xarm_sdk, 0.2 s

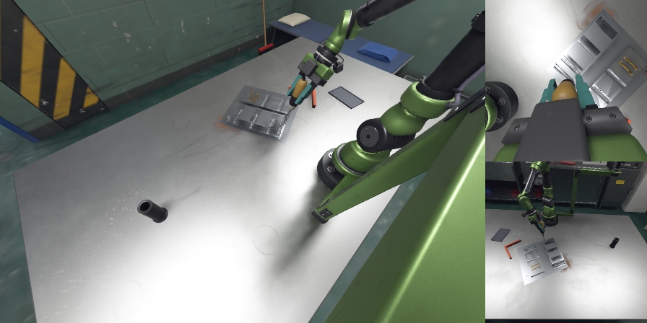R 281 -15 163, 17 44 -88, 98 -20 9, 37. Camera 31 455 531, 39 -35 -85, -66 -75 0
arm.set_servo_cartesian([281.0, -15.1, 163.1, 174.2, -27.3, 81.2])
arm.set_gripper_position(338)

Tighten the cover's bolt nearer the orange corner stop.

arm.set_servo_cartesian([272.5, -20.8, 162.5, 170.1, -29.8, 81.8])
arm.set_gripper_position(249)
